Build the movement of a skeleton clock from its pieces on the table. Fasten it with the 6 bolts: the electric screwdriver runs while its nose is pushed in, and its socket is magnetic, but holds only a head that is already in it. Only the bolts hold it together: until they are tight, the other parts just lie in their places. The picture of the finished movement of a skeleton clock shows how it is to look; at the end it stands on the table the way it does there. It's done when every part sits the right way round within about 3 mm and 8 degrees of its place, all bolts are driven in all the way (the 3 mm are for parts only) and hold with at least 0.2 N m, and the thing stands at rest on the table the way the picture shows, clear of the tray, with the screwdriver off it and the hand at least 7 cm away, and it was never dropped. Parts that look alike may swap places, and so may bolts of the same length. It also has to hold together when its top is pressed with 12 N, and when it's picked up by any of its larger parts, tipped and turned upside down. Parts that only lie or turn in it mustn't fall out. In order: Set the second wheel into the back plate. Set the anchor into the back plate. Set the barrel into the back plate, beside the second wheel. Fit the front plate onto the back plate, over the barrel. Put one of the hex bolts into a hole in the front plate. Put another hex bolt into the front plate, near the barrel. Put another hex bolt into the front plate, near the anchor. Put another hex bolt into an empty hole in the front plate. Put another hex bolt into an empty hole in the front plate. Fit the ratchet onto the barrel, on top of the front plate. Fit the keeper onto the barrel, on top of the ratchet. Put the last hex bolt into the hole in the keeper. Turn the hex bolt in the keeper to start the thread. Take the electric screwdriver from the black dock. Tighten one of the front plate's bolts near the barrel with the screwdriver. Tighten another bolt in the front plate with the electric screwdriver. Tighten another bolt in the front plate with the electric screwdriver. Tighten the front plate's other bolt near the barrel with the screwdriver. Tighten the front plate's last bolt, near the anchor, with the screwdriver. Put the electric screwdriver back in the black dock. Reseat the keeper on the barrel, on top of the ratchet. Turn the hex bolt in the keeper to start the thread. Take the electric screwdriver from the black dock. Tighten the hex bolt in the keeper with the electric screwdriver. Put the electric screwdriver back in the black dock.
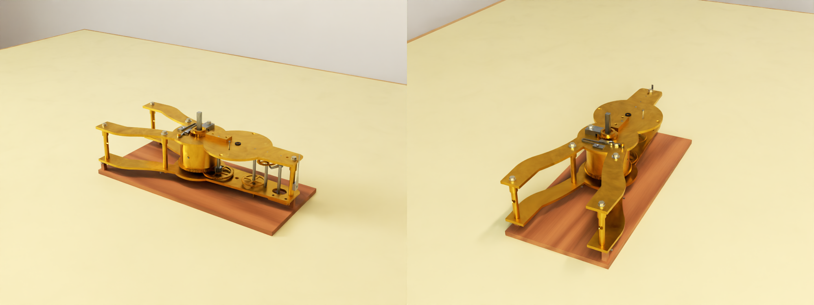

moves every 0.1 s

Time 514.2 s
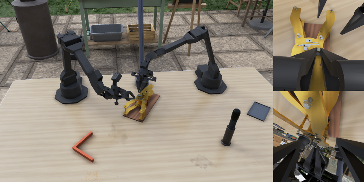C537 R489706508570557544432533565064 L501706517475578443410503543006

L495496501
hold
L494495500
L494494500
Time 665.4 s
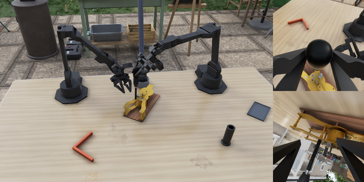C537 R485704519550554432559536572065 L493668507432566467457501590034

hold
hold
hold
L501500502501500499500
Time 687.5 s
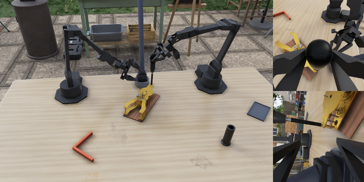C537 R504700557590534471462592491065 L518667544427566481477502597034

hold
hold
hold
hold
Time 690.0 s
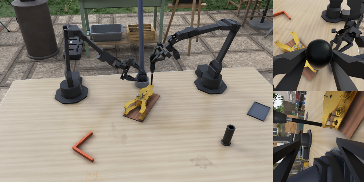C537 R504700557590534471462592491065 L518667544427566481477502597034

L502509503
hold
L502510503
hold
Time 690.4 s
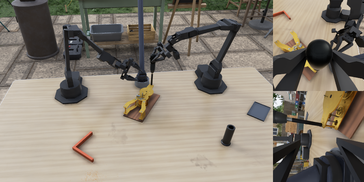C537 R504700557590534471462592491065 L518667544427566481477502597034

hold
hold
L502510503
hold
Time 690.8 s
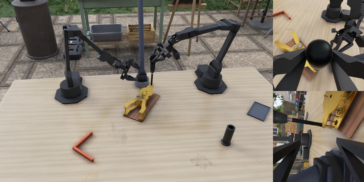C537 R504700557590534471462592491065 L518667544427566481477502597034

hold
L502510503
hold
hold
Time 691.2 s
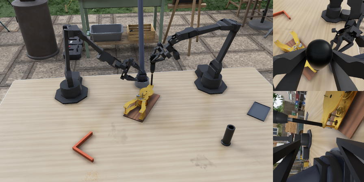C537 R504700557590534471462592491065 L518668544427566481477502597034

L503510503
hold
hold
L502510503
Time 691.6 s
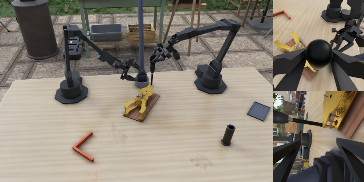C537 R504700557590534471462592491065 L518668544427566481477502597034

hold
hold
L502510503
hold
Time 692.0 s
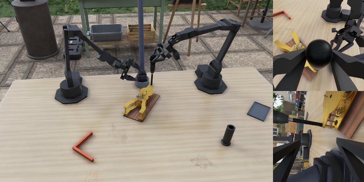C537 R504700557590534471462592491065 L518668544427566481477502597034

L503511503
hold
hold
L502510503502500496500
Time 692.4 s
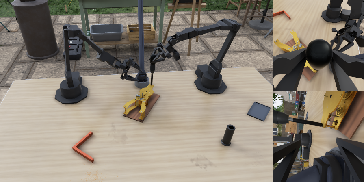C537 R504700557590534471462592491065 L518668544427566481477502597034

hold
hold
hold
hold
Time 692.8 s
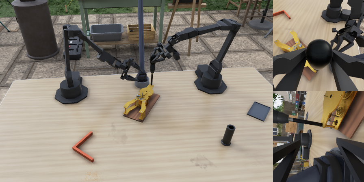C537 R504700557590534471462592491065 L518668544427566481477502597034

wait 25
R499490502 L501499502501500500500
R494487502500500497500 L498484501499500504500
R488484504 L497473500498501506500
R482481506 L496464500498501509500
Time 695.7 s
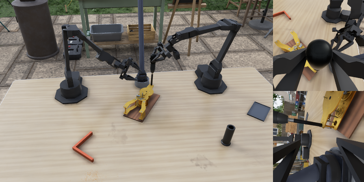C537 R503699557589534471462592491065 L518667544427566481476502597034

R479480504503502496500 L496461500
R477480499506506496500 L496458500498500509500
R479480489510512495500 L498455498498499508500
R481480479514517494500 L502460495499498505500
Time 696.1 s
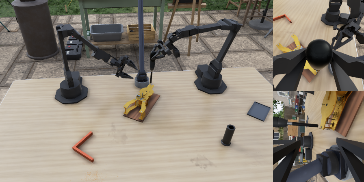C537 R495695556588534466464593500065 L517662544426565481477502597034

R484479470518521492500 L502460486500495503500
R486479465522525490500 L502457475500492503500
R487480461523528489500 L505454459500487503500
R488483459524529489500 L508455447500483502500
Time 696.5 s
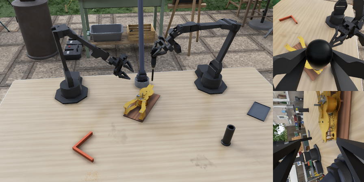C537 R490692546580537452475592529065 L518654537429566476469502595034

R488483461524530488500 L512457438499481502500
R488484462524530487500 L516459434499479503500
R488485464523530487500 L521463432498479503500
R487486465523530486500 L525466432498478503500
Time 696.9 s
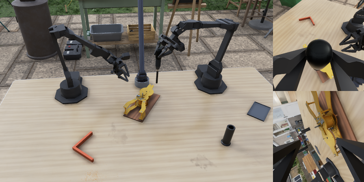C537 R485691534566543438498583555065 L524646517437567461449502586034

R486487467522530486500 L529469432498478503500
R486488469522530485500 L533470433498478503500
R485488471521530485500 L537472435498478503500
R485489472521530485500 L540473436498477503500
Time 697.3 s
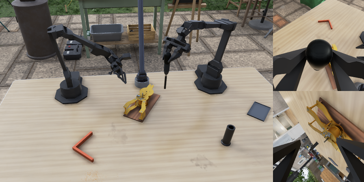C537 R480690524550551430528567569065 L534641497448568448431502572034

R485490474520530485500 L543474438498477503500
R485491476520530484500 L546475440497477503500
R485491478520531484500 L549477443497478503500
R485491480519531484500 L552478445497478503500
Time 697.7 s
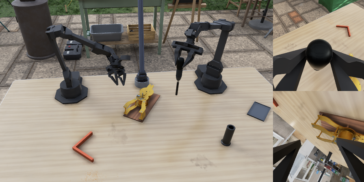C537 R474691517533561428559546566065 L548638478462568437415502553034

R486491482519531483500 L554480448497477503500
R486491484518531483500 L556482450497477503500
R487491486518531483500 L558483452496477502500
R488490487517531483500 L560484455496478502500
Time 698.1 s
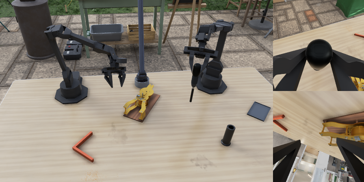C537 R469691512519571432584524549065 L565638463478568430405501531034

R489490489517531483500 L563485458496478502500
R490490490517532483500 L565485461495478502500
R491489492517532483500 L566487463495478502500
R492488493516532483500 L567489465495478502500
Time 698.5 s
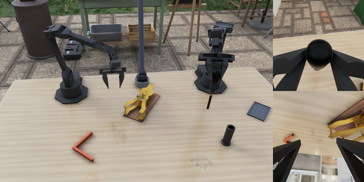C537 R465691510509579440597506523065 L582638452493568427401501511034

R494487494516532483500 L567496468495478501500
R495487494516531483500 L567502471496479500500
R496486495516532483500 L561506476496481500500
R497485495515532483500 L553511481496484500500
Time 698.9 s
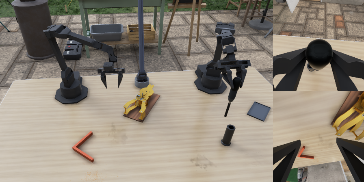C537 R462690508502589455598489483065 L604643442512567427401501485034

R498483497515532484500 L539511488495489500500
R500482497515532484500 L526509495494493500500
R501480498515532483500 L514513499
R502479497515532483500 L507519500
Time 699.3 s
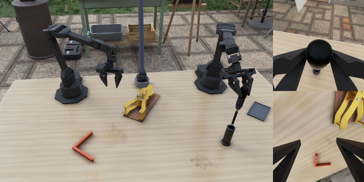C537 R461688508501595470583482448065 L611652439518567427403501477034

R504477497515532483500 L504527499
R505476497515532484500 L503534498497500500500
R506474496516532484500 L503537498
R507472496516531484500 L503537498
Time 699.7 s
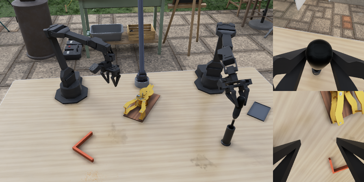C537 R461684507507599486557484419065 L611666439518566427403501477034

R507471495515530484500 L503537498
R507469495514529485500 L503533498
R507470495513526486500 L503525497
R507471495511522487500 L502516497
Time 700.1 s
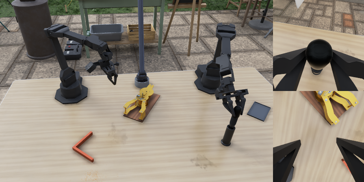C537 R463678506517599499527494404065 L612680439518567428403501477034

R506474495508517489500 L502506497
R505477496506512491500
R504481497503508493500
hold
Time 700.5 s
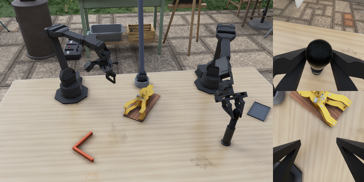C537 R464675505522597504514501401065 L612682439518566427403502477034

hold
hold
hold
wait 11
L502490497497500501522
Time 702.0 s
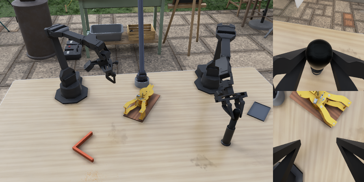C537 R464675505523597504514501401065 L612682439518566427403502477034

hold
hold
hold
hold
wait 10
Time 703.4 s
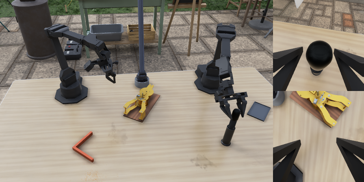C537 R464675505523597504514501401065 L612682439517566427403501478056

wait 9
L501488502
L499484506497500501500
L497482512
L494479518
L490478526496501501500
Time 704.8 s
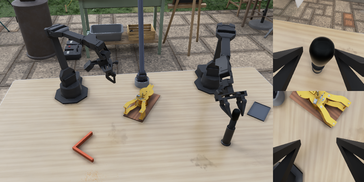C537 R464675505523597504514501401065 L612682440518567428403501477056

L488478534
L488476538
L489475538
L491476532497500500500
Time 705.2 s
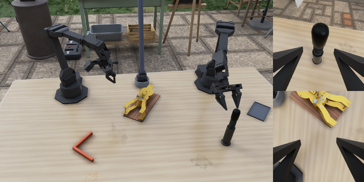C537 R464675505523597504514501401065 L609678452517566427403501478056

L493479525
L496483517
hold
hold
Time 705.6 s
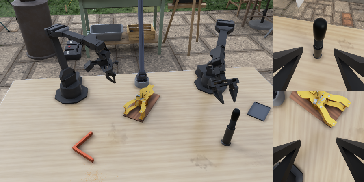C537 R464675505523597504514501401065 L607676458518566427403502477056

hold
hold
L498489501
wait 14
R504491499
R511494499499503498500
R520498500499506499500
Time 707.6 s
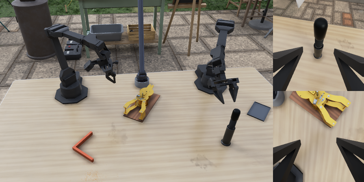C537 R464675505523597504512501401065 L607676458518566427403502477056

R531503502499509501500
R541508505499512502484
R550514508499515502500
R556520511498517501473
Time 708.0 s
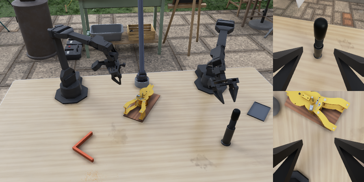C537 R472678506520598502501502400058 L607676458518566427403502477056

R558526515498517500500
R556531518497515500478
R551536519497513499500
R541539517497510499500
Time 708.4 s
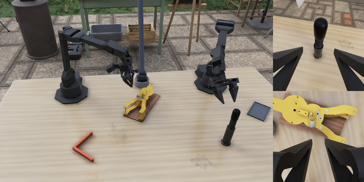C537 R490690511516599497479500402022 L607676458518566427403502477056

R528539513498507498500
R517535508
R507528504499501499500
R503519502
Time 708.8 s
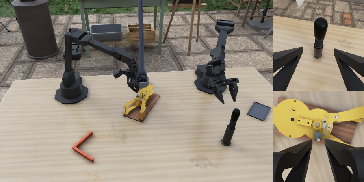C537 R497702515516598495474499404022 L607676458518566427403502477056

hold
R502502501500500499500
hold
hold
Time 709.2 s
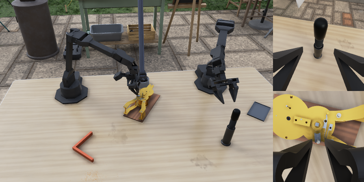C537 R497706515516599495474499404022 L607676458518566427403502477056

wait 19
R502497501
R502501502
R503503502
R503505503
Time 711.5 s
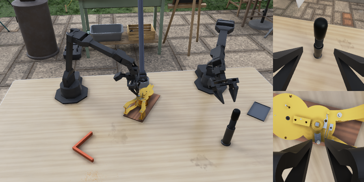C537 R497707515516599495474499404022 L607676459518566427403502477056

R503504503
R503503503
R502501502
R502500502
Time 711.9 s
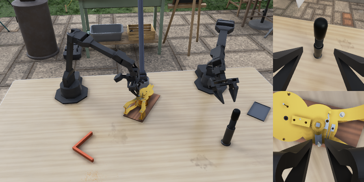C537 R497709515516599495474499404022 L607676459518566427403502477056

hold
hold
hold
hold
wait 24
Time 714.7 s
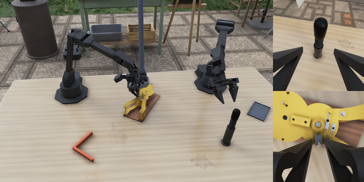C537 R497710515516599495474499404022 L607676459518566427403502477056

R502496501500500499478
hold
hold
hold
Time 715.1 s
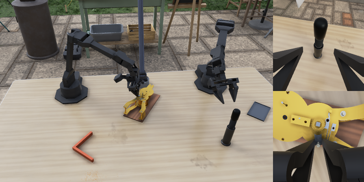C537 R497710515516599495474499404012 L607676459518566427403502477056

hold
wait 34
R504491501499500498500 L496492499499500502500
R505481500499500496500 L493498498501500503500
R506473499499500495500 L487507498506499505500
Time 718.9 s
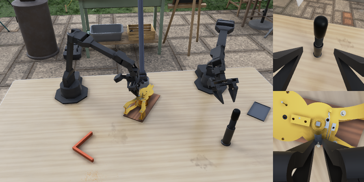C537 R497710515515599495473499404012 L607677459518568429403501476056

R507466499 L480516499510498507500
R508463500499503495500 L471525503515497510500
R508468500499508497500 L462532507520497513500
R509472501500514498500 L455537511523497515500
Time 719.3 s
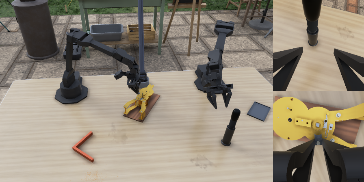C537 R497705515514599494468499405012 L599688461513582444404496472056

R510474502500517498500 L449538515526498517500
R511478503500517498500 L443536519527499518500
R510485502500514498500 L440533522527500519500
R507496502499509499500 L437529524527500519500
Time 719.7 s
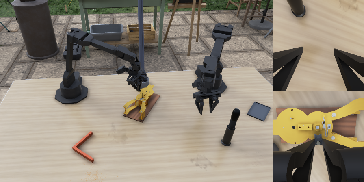C537 R499701516513599493452500412012 L586700467500595468406489468056

R504507502499505499500 L435524527527501520500
R503513502499502499500 L433519528527502520505
R502515502500500499500 L432513529526504521500
R501512502 L431508530526504522500
